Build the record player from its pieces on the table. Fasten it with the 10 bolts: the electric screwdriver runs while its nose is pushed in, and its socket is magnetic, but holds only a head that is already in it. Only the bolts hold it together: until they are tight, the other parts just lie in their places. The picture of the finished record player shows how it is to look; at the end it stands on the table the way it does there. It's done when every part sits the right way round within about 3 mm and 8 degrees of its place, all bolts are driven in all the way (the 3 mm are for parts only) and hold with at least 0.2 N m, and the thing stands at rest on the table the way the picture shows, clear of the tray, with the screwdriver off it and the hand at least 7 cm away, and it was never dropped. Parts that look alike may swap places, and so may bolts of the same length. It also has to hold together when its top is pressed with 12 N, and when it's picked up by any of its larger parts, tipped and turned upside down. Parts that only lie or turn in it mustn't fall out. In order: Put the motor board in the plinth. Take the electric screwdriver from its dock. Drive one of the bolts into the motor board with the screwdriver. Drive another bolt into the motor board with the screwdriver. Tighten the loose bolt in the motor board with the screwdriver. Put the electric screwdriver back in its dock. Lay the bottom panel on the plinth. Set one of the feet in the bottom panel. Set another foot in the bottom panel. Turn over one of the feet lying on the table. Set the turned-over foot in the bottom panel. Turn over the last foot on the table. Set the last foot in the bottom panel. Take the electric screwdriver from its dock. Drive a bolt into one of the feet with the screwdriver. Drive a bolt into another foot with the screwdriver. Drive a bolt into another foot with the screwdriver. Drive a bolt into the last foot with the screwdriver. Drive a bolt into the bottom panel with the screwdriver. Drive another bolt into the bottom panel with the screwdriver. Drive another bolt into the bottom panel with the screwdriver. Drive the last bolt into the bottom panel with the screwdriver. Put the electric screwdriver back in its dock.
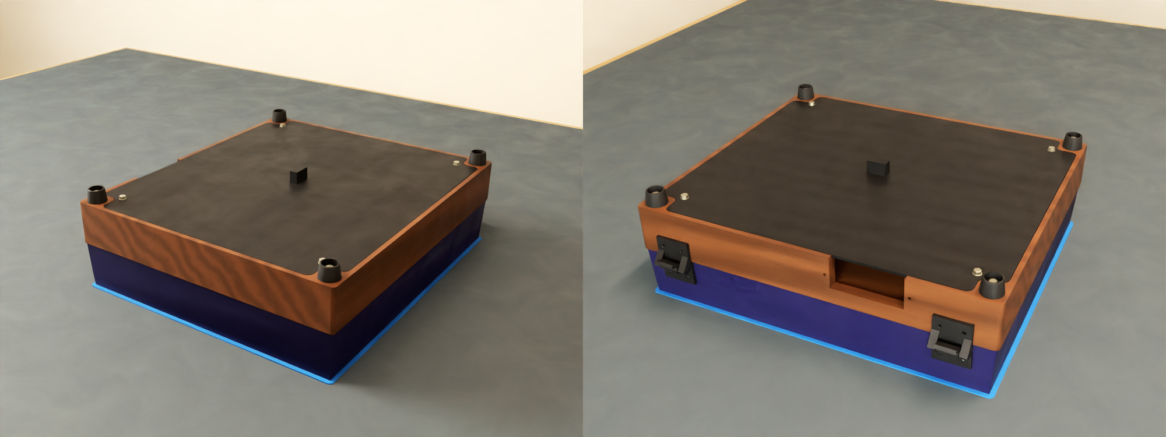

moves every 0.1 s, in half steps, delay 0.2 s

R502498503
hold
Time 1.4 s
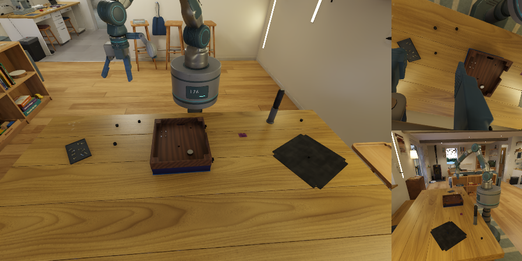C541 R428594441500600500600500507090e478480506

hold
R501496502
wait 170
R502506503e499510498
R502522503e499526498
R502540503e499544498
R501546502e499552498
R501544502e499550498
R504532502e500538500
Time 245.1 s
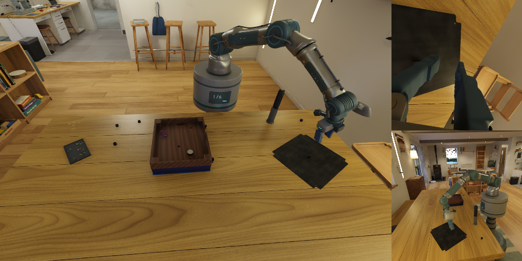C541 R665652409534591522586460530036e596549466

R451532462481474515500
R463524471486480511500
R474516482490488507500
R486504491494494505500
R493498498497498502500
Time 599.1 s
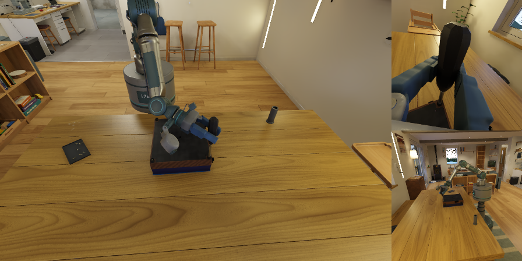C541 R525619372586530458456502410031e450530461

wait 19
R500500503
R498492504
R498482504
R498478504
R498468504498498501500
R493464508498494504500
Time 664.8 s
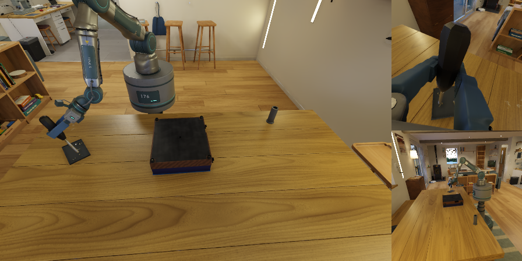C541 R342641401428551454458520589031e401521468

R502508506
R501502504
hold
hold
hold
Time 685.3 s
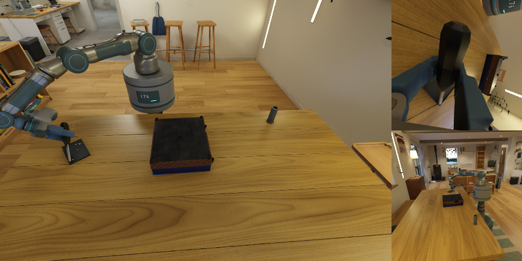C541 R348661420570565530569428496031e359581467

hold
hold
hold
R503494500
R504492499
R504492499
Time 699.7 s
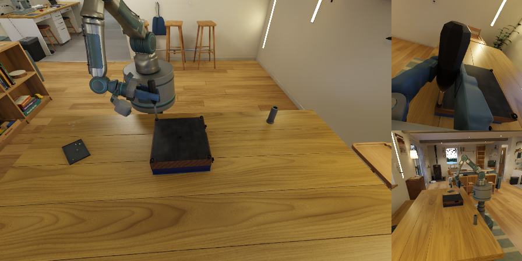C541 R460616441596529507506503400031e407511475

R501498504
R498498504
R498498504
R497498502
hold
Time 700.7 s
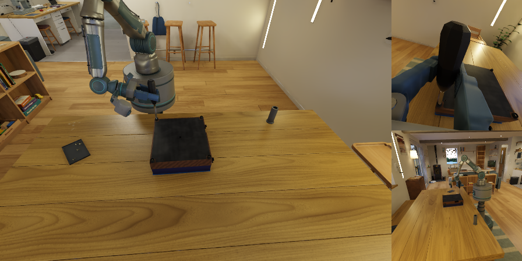C541 R459616441596529507506503400031e407511474

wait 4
R502498503
R502500503
hold
R500500503
R500502503
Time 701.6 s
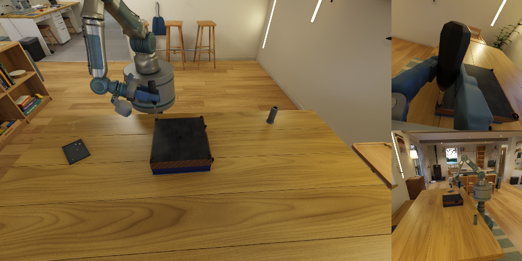C541 R460617441596529507506503400031e407511474

hold
R501500502
R501496502
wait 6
R502498503
hold
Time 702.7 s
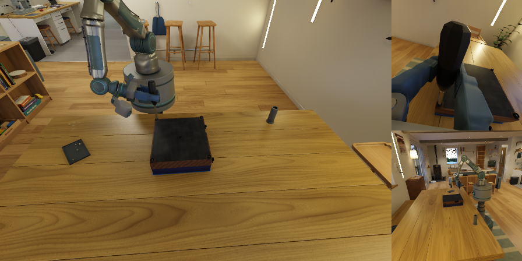C541 R460617441596529507506503400031e407512474

R504498505
R501498504
hold
hold
hold
hold
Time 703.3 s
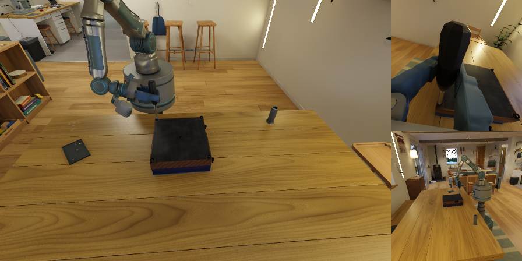C541 R460617441596528507506503400031e407512474

hold
hold
R500498503
R497498502
hold
R497498500
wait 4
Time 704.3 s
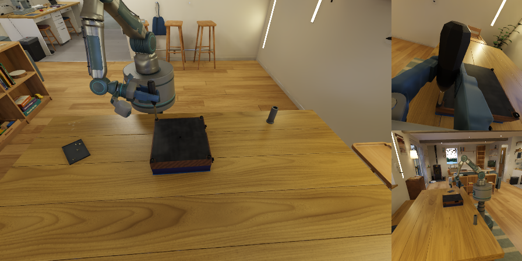C541 R459617441596528507506503400031e406512474

hold
hold
R501498502
R503498500
hold
R503498500
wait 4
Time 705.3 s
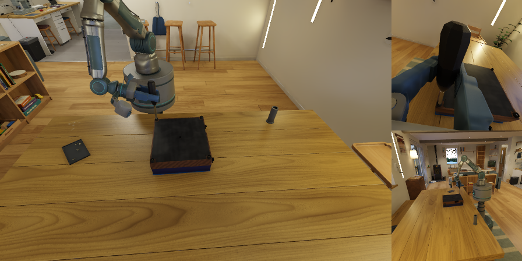C541 R459617441596529507506503400031e407512474

hold
R503498500
hold
hold
R502496503
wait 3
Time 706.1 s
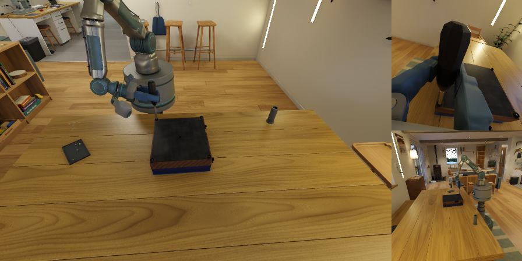C541 R460617441595529507506503400031e407512474

hold
hold
hold
hold
R502498503
hold
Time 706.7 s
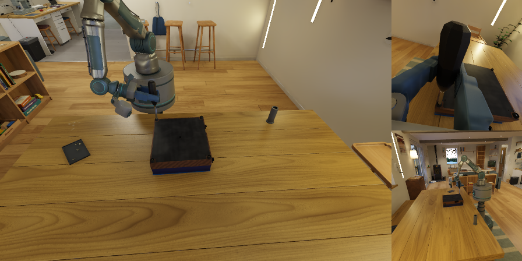C541 R460617441596529507506503400031e407512474

hold
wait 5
R500498503
hold
hold
hold
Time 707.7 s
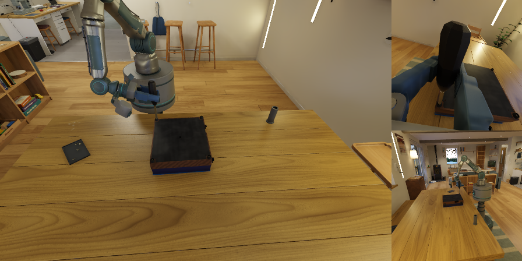C541 R460617441596529507506503400031e407512474

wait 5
R500498503
hold
hold
R501498502
hold
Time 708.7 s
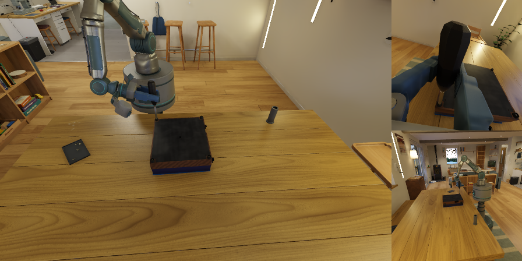C541 R459617441596528507506503400031e407512474

R501502502
R502504503
R502506503
R502506503
hold
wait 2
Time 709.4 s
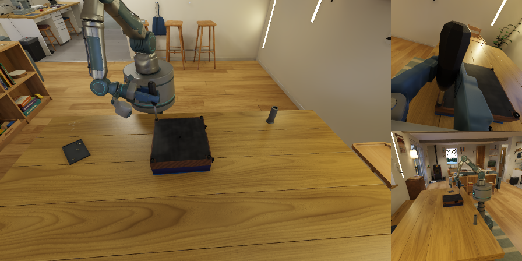C541 R459618441596529507506503400031e407513473

hold
hold
R502502503
hold
hold
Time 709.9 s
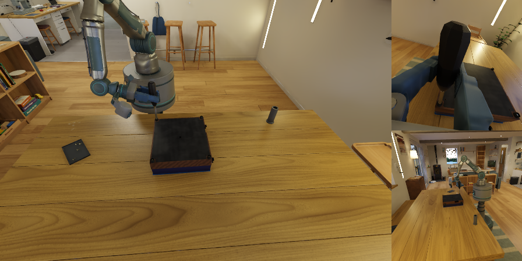C541 R459618441596529507506503400031e407513473

hold
hold
hold
hold
hold
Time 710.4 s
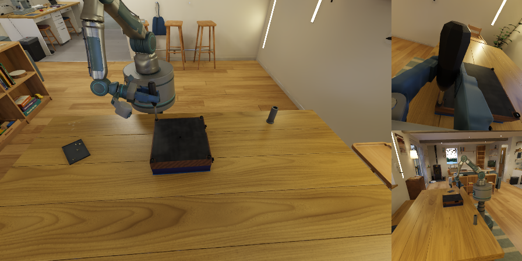C541 R460618441596529507506503400031e407513473

hold
R501502502
hold
hold
hold
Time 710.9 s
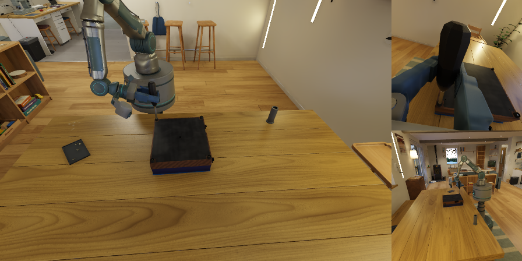C541 R459619441596529507506503400031e407513473

hold
R502502503
hold
hold
hold
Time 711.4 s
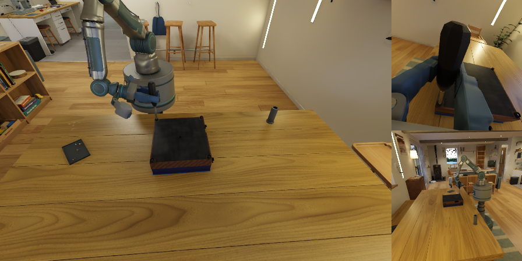C541 R459619441596529507506503400031e407513473

hold
hold
hold
hold
R502502503
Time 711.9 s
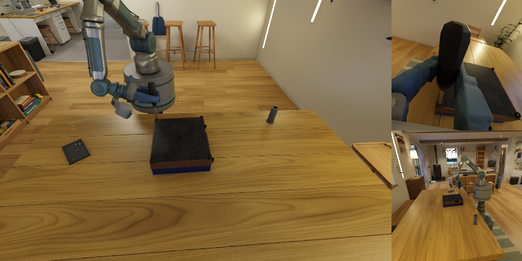C541 R459619441596529507506503400031e407513473

hold
hold
hold
hold
hold
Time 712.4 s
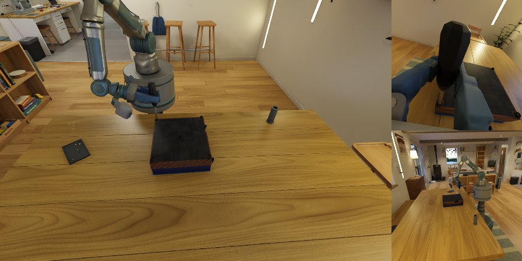C541 R460619441595529507506503400031e407513473

hold
R501502502
hold
hold
hold
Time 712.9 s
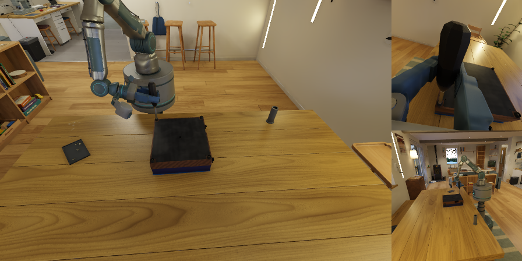C541 R459619441596529507506503400031e406513472

hold
hold
hold
R502502503
hold
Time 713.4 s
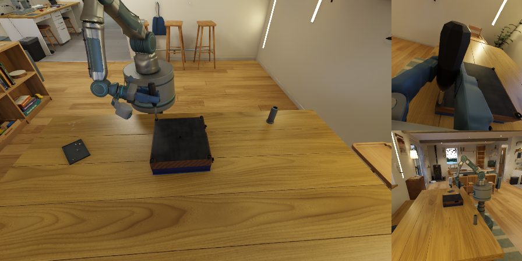C541 R459619441596529507507503400031e406513472

hold
hold
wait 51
R502496503
R502488503
R502478503
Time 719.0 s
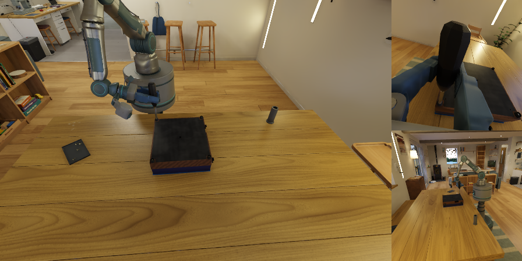C541 R459619441596529507506503400031e406513472

R500474503
R494470499499504498500
R482470493500510500500
R466470488500518503500
R447476483501528504500
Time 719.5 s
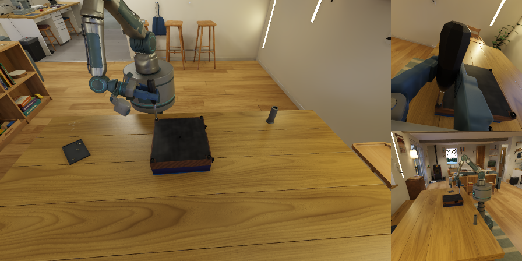C541 R459614440596528505505502400031e407510475

R433484475501534504500
R424494470502538506500
R419500466500538507500
R418504465502540506500
R416504463502540506500
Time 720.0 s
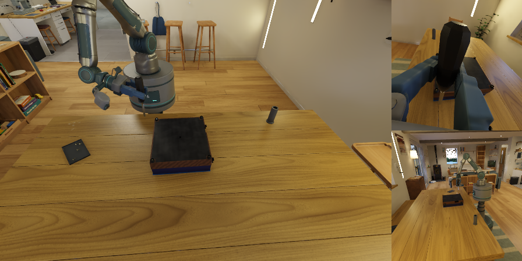C541 R443611434592532479477503403031e400505484

R415506464505540506500
R413506466505540506500
R412510467505540504500
R412512467505540504500
R412514467505540504500
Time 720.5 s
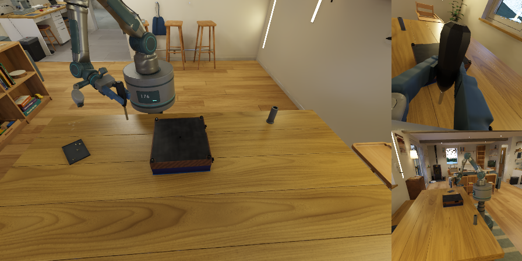C541 R418613424576537447442504419031e390503492

R413514466505540504500
R412516467507540502500
R408518469507540502500
R404520470508540501500
R403522469508540501500
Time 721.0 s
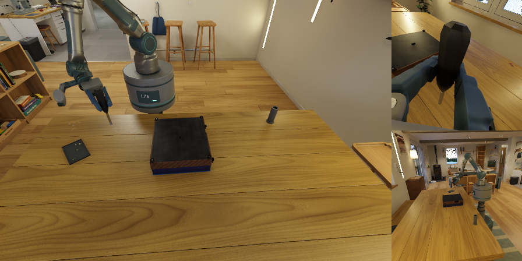C541 R397618416556542428420506441031e385504493

R400526468508542501500
R401528470507542500500
R401526473509540498500
R401526475509540498500
R398528475508540497500
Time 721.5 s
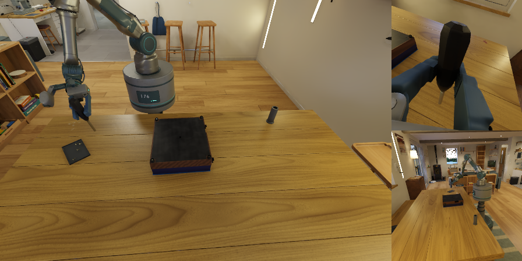C541 R371625407528547416404510473031e380508492

R400532478508540497500
R407532483508536497500
R423526488508532497500
R444518493505524496500
R465510494503514498500
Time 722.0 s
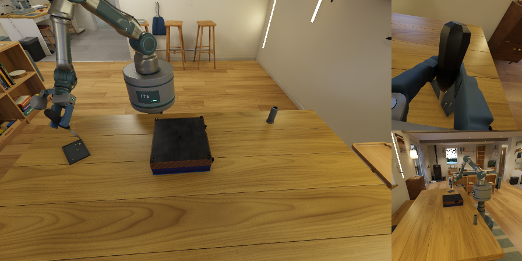C541 R344635402500553415401514509031e373515489

hold
R498498501500502500500
hold
hold
hold
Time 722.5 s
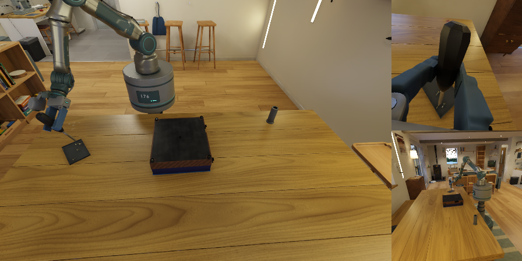C541 R339636401495554416402515516031e372517488

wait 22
R500498503
R495504504
R491512504
R488518504498502501500
R491518504
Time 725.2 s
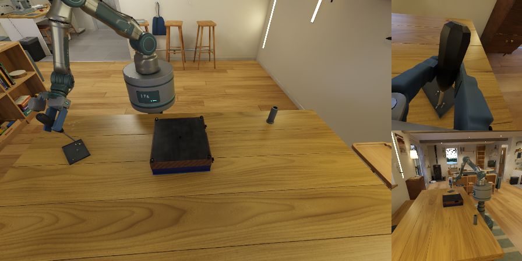C541 R339638401495554416402515515031e371517487

R495518504
R500510503
R501506502
R502500503
hold
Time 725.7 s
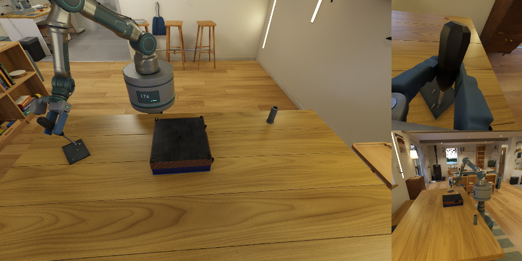C541 R337643401494554416402514516031e368522485

hold
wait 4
R502498503
R502500503
R501502502
R501500502
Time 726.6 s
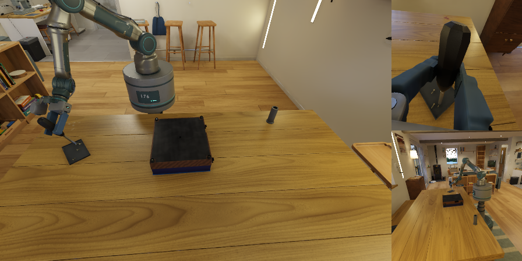C541 R337644401494554416402514516031e368522485

R501500502
hold
R502496503
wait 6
R501496502
hold
R501496502500498500500
R504498499500494500500
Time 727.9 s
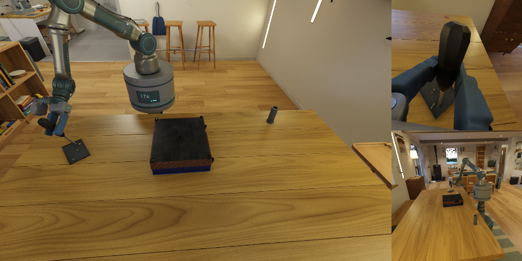C541 R337644401494554416402515516031e368523485

R506498498500488500500
R511498494500480500500
R512496493500474500500
R514496492498470501500
R517496492497468500500
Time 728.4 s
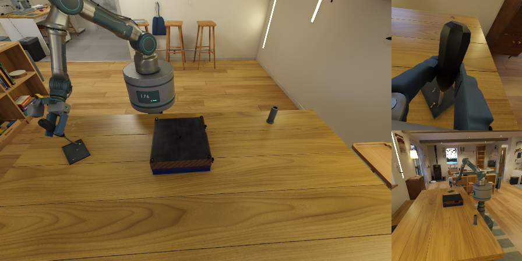C541 R338644400504555416401515506031e366524485

R518498494497466500500
R518496494498466501500
R516496495498468501500
R519496495498468501500
R519498498499468498500
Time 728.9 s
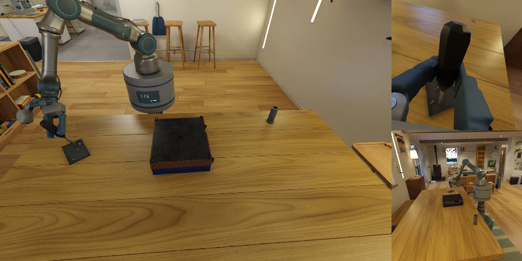C541 R342644398528554421404515477031e362529485

R520496500497466500500
R518496501497466500500
R518496501498468501500
R518496501498468501500
R520496503498468501500
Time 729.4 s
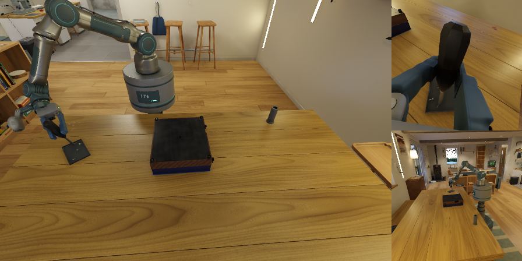C541 R346644397550554432415516450031e359535483

R519496505497468500500
R518496507497468500500
R517498509499466498500
R516498508499466498500
R517498509500468500500
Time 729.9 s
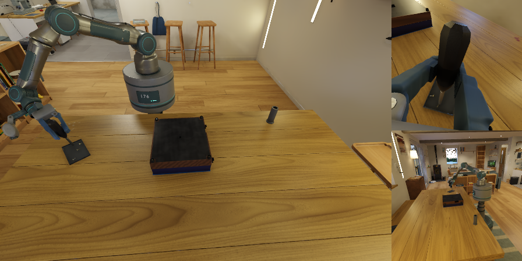C541 R351644398567554449433515427031e357543480

R516496511497468500500
R517496512497468500500
R514496512497468500500
R514498512497468500500
R513498513499472498500
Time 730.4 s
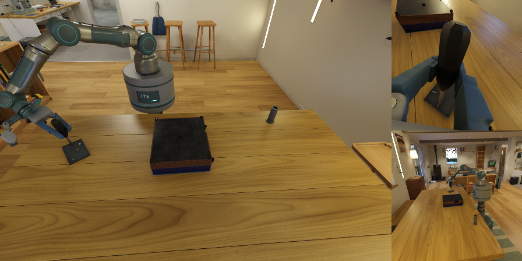C541 R355644400580554473460515410031e357554474

R510498510499480498500
R508496507499486498500
R505496506
hold
hold
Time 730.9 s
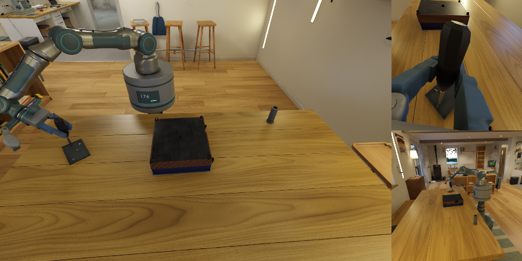C541 R356644402583554487476516404031e358561471

hold
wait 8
R501496502
R500494503
R500490503
R502486503
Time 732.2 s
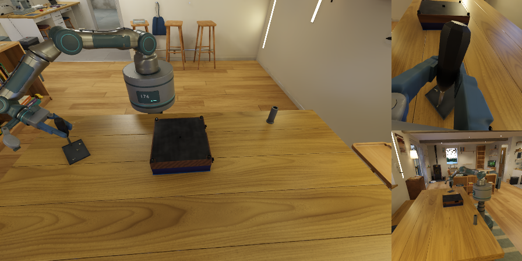C541 R356644402583554487475515404031e357561472

R501482504497502500500
R498480507493506500500
R490476510488514497500
R487470515482520496500
R482466516479526496500
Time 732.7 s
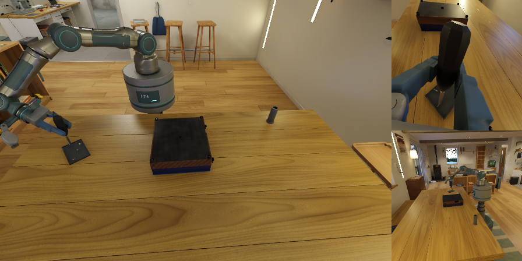C541 R355642403583553483472512405031e357558473

R481466515478528497500
R484470512480530497500
R487474510482532499500
R489478506484536499500
R489482506487536503500
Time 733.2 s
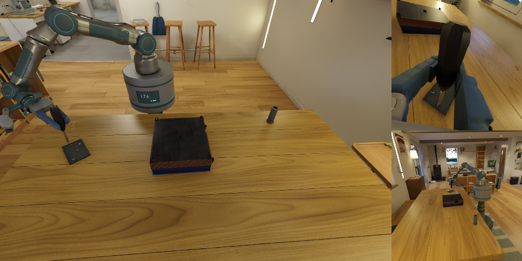C541 R351634406575543450447494415031e354541484

R490486503491536504500
R492488499494536505500
R495492494498538504500
R496494491502538506500
R496498488505536506500
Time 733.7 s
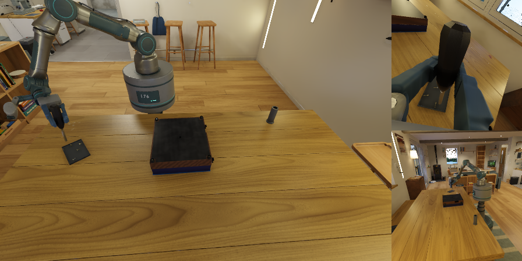C541 R348632405553540425423486438031e357529490

R493500485508536507500
R492504483510534507500
R493504485512530506500
R496504488509522506500
R498502494507514502500
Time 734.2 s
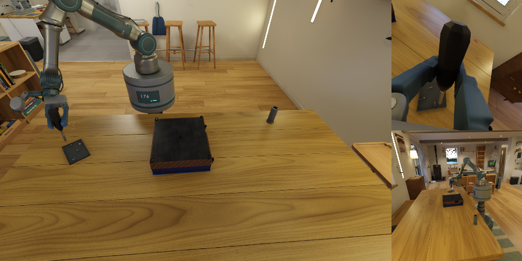C541 R346633401527547416409484461031e364522490

R499500498503508500500
hold
hold
hold
hold
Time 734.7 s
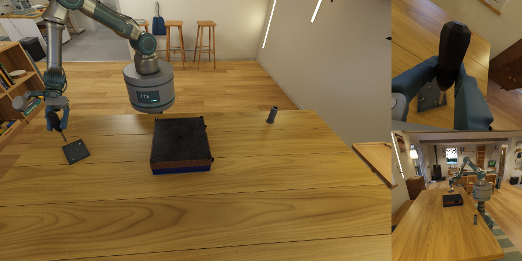C541 R345635400519551416406484470031e367520489

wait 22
R504500502500502500500
R506506501500506500500
R510516500502510499500
R511522501502512499500
R510522503500510500500
R505516504500506500500
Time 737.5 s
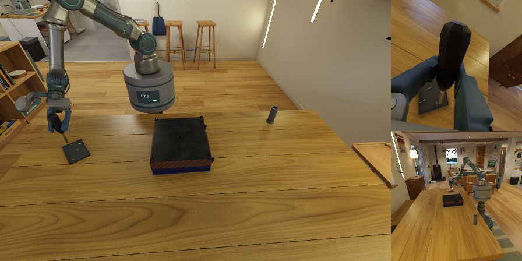C541 R346638399514551415404485475031e368521487

R504510502
R504504502
R501500502
hold
hold
